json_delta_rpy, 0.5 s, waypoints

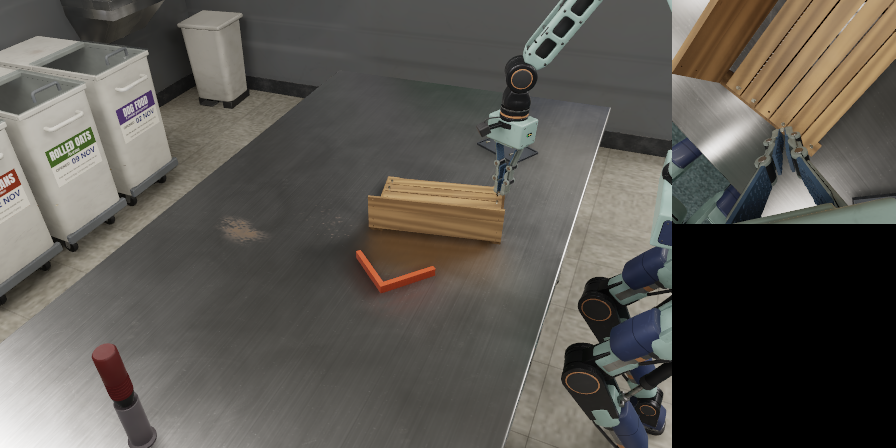R 430 9 66, 2 6 -100, 92 -40 -1, 6. Base. Camera 193 1237 859, 41 -70 -59, -88 -46 -6

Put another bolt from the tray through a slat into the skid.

{"arm": {"position": {"x": -6.7, "y": 34.0, "z": -17.0}, "rotation": {"roll": 9.0, "pitch": -3.1, "yaw": -0.2}, "grip": 0.00}, "base": {"forward": 0.0, "left": -0.1, "turn_left": 0.0}}
